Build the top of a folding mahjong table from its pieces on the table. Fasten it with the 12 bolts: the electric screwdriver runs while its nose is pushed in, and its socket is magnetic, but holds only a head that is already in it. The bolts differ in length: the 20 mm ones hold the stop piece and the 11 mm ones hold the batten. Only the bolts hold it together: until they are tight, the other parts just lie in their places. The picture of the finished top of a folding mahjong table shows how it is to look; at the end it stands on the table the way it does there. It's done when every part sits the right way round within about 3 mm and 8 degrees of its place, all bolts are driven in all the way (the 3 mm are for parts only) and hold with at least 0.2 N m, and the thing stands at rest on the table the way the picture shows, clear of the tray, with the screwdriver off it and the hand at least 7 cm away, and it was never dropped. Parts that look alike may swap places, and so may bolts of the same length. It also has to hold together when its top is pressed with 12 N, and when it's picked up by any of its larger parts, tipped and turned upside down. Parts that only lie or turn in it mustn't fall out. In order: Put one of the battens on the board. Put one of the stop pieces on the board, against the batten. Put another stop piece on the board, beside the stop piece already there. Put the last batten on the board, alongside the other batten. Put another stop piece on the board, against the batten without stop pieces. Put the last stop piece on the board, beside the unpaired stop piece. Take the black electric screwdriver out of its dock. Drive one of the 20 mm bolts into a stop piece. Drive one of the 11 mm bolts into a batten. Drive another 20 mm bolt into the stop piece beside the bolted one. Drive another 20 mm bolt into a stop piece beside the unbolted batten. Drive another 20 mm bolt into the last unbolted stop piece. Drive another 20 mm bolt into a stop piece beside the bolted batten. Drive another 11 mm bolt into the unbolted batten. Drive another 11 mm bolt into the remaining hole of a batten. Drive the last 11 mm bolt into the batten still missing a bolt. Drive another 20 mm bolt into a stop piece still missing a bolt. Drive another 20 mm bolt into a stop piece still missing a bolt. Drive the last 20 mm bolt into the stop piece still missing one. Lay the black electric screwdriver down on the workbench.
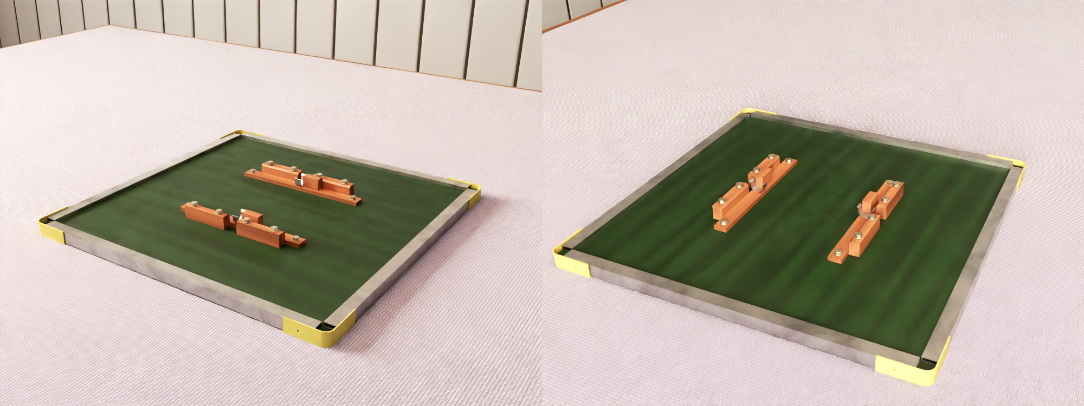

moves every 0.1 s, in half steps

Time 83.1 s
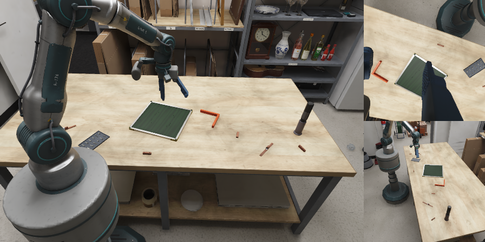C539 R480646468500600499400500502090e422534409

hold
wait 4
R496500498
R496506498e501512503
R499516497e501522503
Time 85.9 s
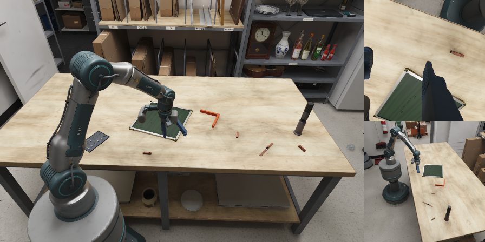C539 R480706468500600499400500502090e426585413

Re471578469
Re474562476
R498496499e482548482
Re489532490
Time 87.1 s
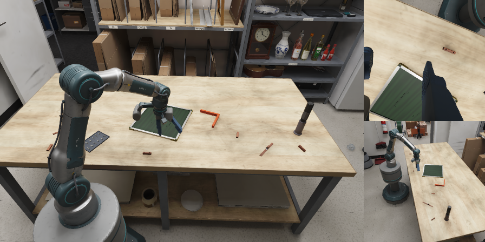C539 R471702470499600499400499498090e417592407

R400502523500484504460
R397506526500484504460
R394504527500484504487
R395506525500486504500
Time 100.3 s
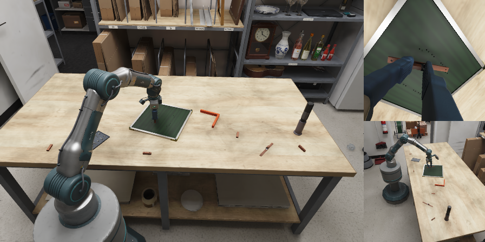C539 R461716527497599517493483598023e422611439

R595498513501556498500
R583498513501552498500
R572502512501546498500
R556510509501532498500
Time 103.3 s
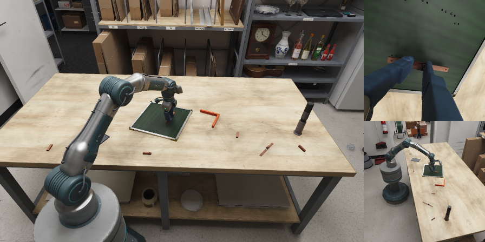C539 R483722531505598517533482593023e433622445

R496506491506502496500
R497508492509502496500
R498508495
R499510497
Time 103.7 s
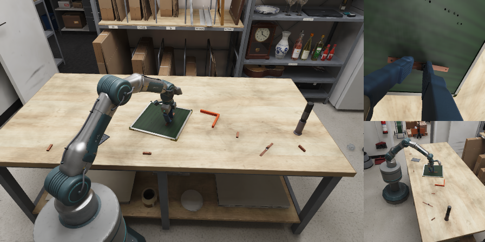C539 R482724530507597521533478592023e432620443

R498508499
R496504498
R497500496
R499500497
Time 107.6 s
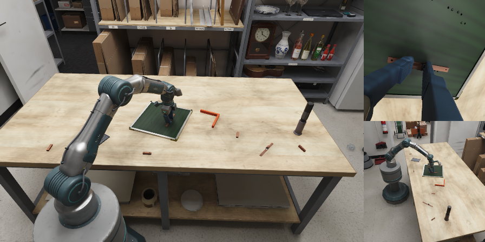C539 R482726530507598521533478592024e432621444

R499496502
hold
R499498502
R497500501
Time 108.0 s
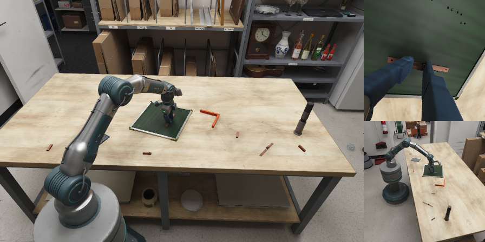C539 R482726530507598520532479592023e432621444

R497502501
R497504501
R497504501500500500500
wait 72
R499502502
R500492500
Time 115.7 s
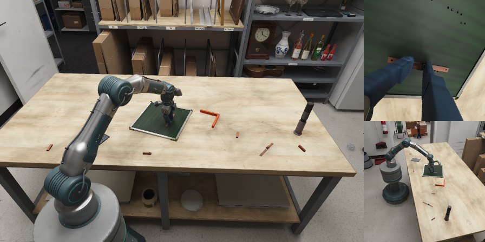C539 R482726530507598521533478592023e432621444

R500482500
R500474500
R499476497
R497486496
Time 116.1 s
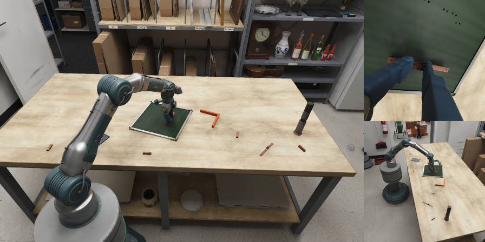C539 R483722530507598521532478592023e432620443

hold
hold
R498496499
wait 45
R497500496
R496504495
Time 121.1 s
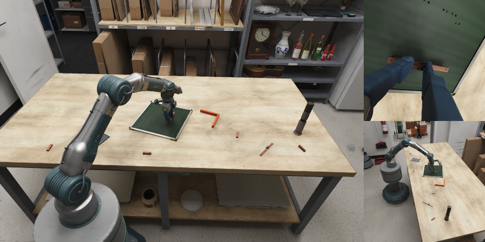C539 R483722530507598520533478592023e432620443

R497508496
R499508497
R499508497
R496506498500502500500
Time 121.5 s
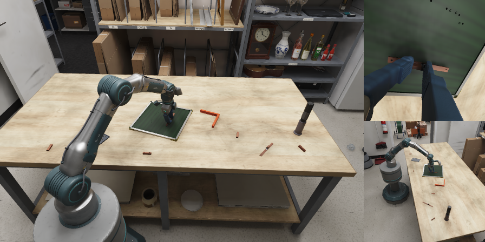C539 R482725530507598520533478592023e432620443

R496504498
R498504499500500500500
hold
R500500500
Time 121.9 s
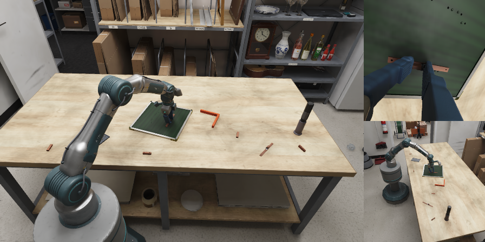C539 R482726530507598520533479592023e432621444

R498500499
R498502499
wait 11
R497500501
R499496502
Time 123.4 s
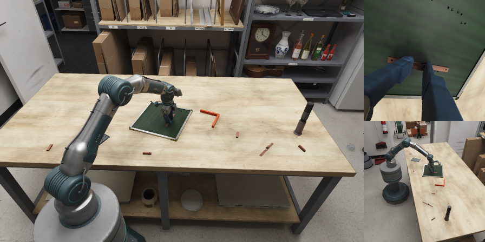C539 R482726530507598520533478592023e432621444

R499496502498498499500
R499496502500498500500
R499498502
R499500502
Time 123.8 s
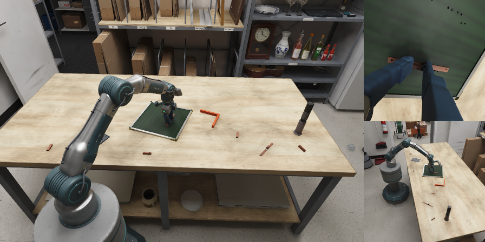C539 R482726530507598520532479592023e432621444

R499502502
R499504502
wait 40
R497498501
R496494498
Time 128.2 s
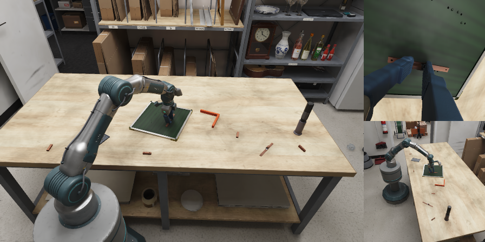C539 R482726530507598520533479592023e432621444

R496494498500502500500
R496496498
R497498496
hold
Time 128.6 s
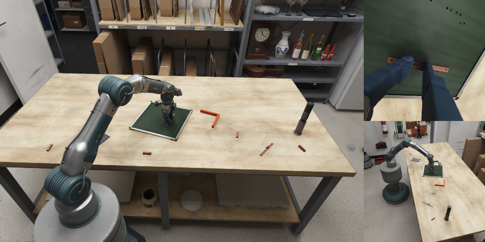C539 R482726530507598520533479592023e432621444

R499500497
hold
hold
R498502499
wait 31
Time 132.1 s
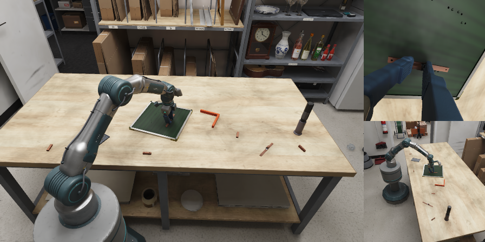C539 R482726530507598520533478592023e432621444

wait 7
R498500499500500500514
R498500499500500500510
hold
hold
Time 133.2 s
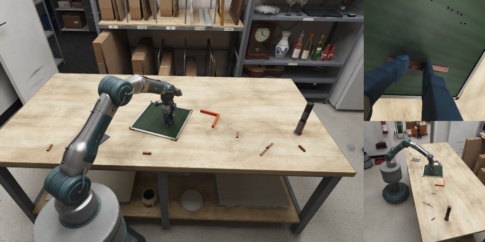C539 R482726530507598520533479592033e432621444

R498500499
R500494500
R498486499
R498472499
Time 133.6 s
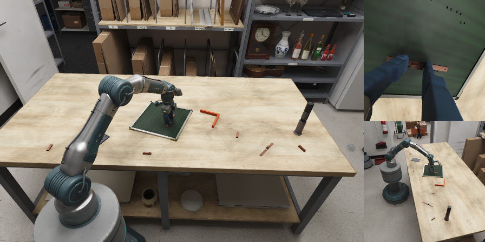C539 R483726530507598520533479592034e432621444

R496464498
R496466498
R496476498
R498486499
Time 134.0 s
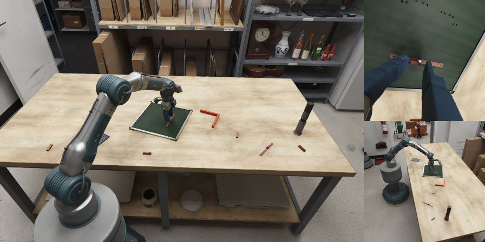C539 R482720530507598520533479592034e431619442

hold
hold
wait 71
R495486497
R487474495
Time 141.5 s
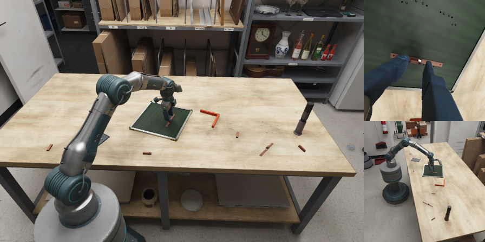C539 R482719530507598520533479592034e431618442

R464470491500498500500
R439478482499496502532
R417488478497494501500
R404496473497492501500
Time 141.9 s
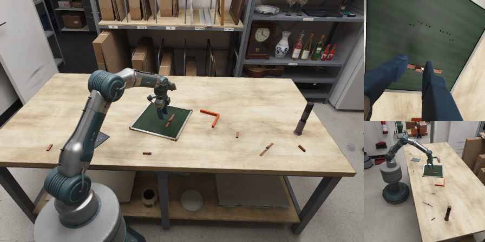C539 R471714527506598520531479593043e425612438

R398500470497492501500
R398500466497494501500
R396500467497494501500
R395500469497494501500
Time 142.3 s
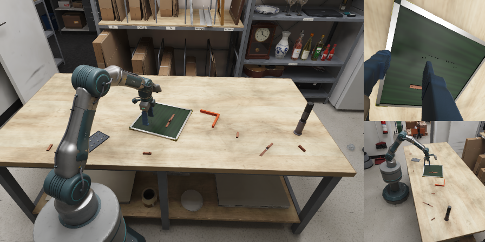C539 R450715521505598519526480595066e414604433

R396500471497496501500
R398500470496496503500
R400502471
R400504471499496502500
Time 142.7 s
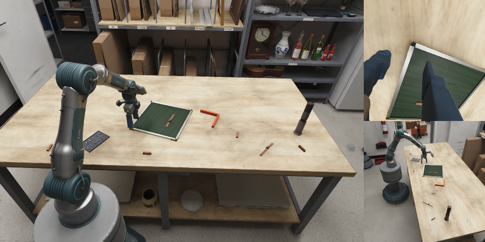C539 R428716515505598517524482595066e404598428

R399504469497494501500
R397504468
R398502466499496502500
R403500466499496502500
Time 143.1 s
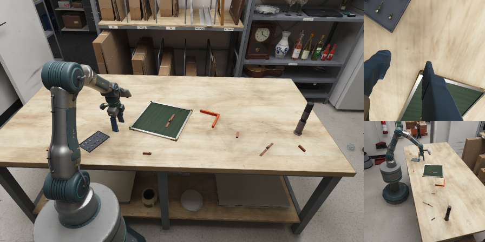C539 R407717509504598517521483596066e396595423

R402500468496496503500
R399502469496496503500
R397502470499496502500
R397500468499496502500
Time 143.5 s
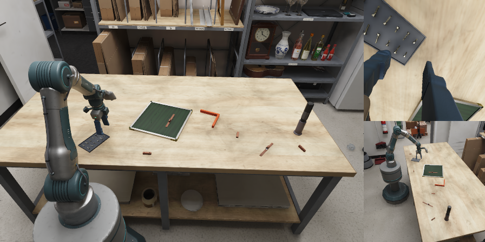C539 R389717503504599516518484597066e388593419

R400500467497496501500
R401500470497496501500
R399502469498496504500
R397502468498494504500
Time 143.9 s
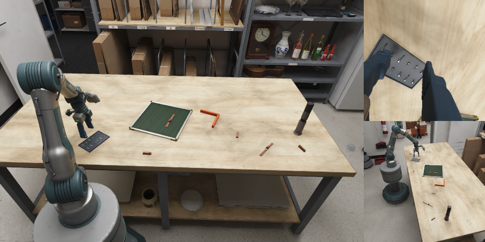C539 R365718496504599515515485598066e380592416

R397502468
R398504470497496501500
R398506470497494501500
R398506470
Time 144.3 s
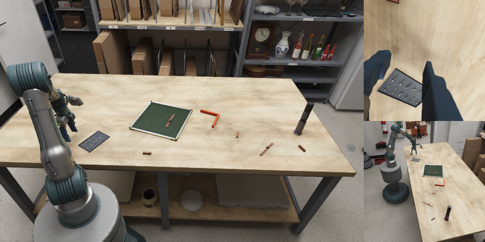C539 R343719490503599514512486598066e372593415

R401506470498494504500
R404506469496494503500
R404504469496494503500
R404504469496494503500
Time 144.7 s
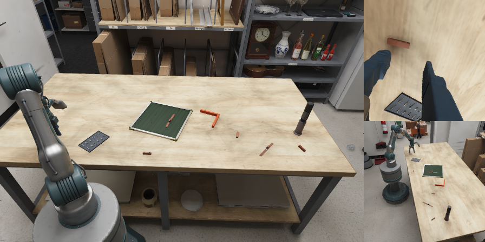C539 R323721483503599512508488599066e363595416

R413504473498494504500
R427506476499494502500
R445506481499496502500
R459508484
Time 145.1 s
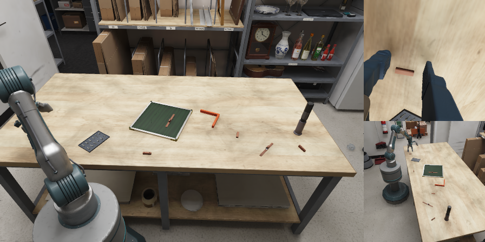C539 R306723479502599512504488599066e355598416

R480510490
R497510496
R506508501
R504502500
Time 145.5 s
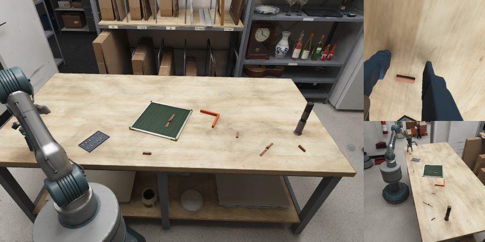C539 R304725478501599511504489599066e353600417

hold
hold
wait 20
R501496498500500500488
R513496497
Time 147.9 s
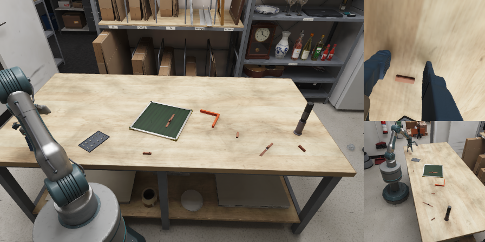C539 R304725478501599511504489599066e353600417

R528496494
R540498491
R545502491
R536508491
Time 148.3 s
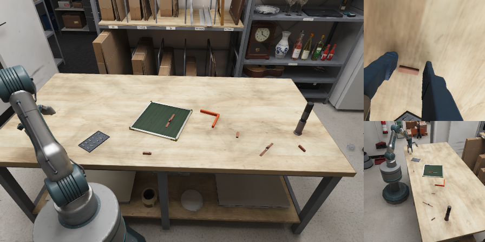C539 R312726476501599511504489599054e357597416

R522514493
R510516498
R505514498
hold
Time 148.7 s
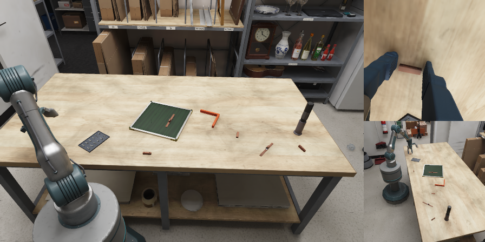C539 R314729476501599511504489599054e357598417

R501500498500502500500
R501496498500502500460
R501498498500500500460
R501496498500500500460
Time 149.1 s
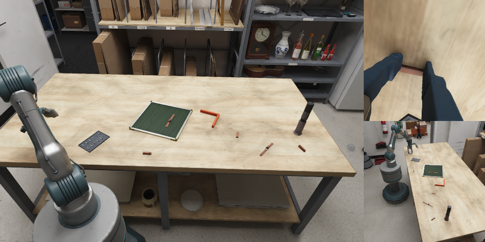C539 R314729476501599511505489599045e357598417

R503498499500500500490
R503496499500500500490
R503488499500500500490
R501476498
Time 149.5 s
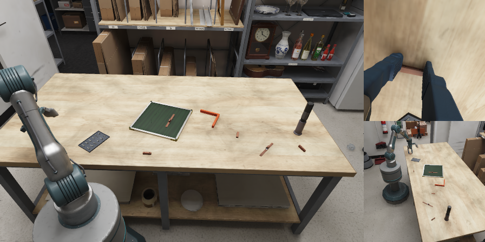C539 R314728476502599511505489599044e357598417

R501470498
R501472498
R503480499
R503490499
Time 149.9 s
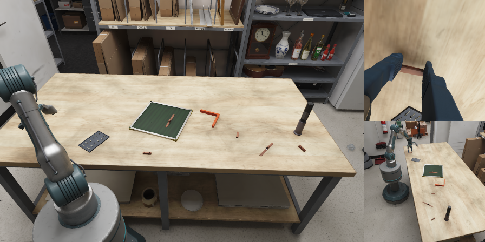C539 R314724476502599511505489599044e359596414

hold
hold
hold
R501496498
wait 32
R504492502501498503500
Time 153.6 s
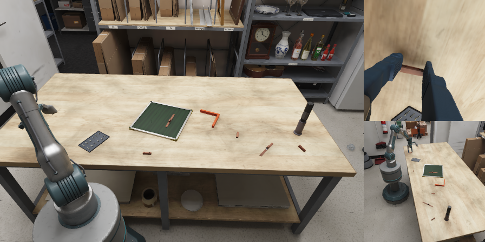C539 R314723476501599511505489599044e359596414

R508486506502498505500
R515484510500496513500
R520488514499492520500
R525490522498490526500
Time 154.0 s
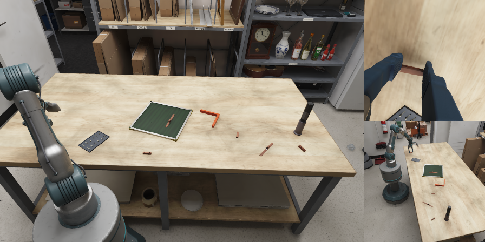C539 R317721479490599510502490599044e364594414

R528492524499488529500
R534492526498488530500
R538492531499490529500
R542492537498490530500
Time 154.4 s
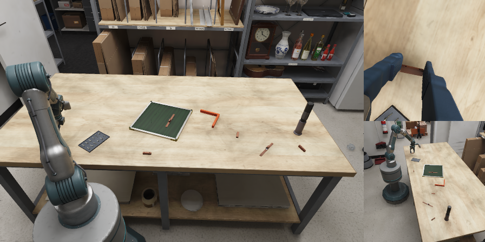C539 R324720485469595506496492600045e372594417

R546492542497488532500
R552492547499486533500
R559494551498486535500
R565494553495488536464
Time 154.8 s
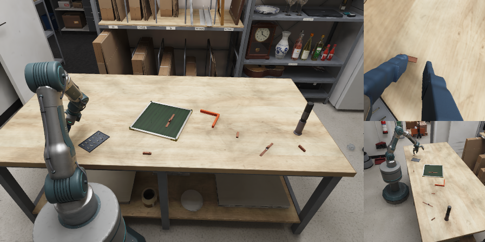C539 R335719495446584500488493599034e380597426

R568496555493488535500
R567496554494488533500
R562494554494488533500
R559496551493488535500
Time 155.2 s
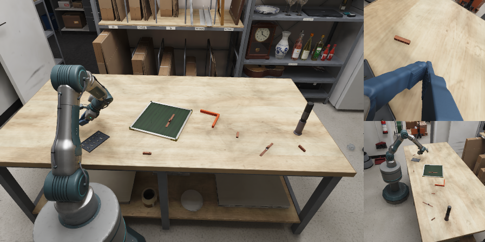C539 R349718507427568491481494598000e392607442

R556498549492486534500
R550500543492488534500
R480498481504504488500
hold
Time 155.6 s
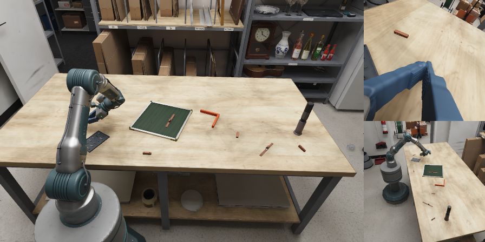C539 R352718510423563487479494598000e398616451

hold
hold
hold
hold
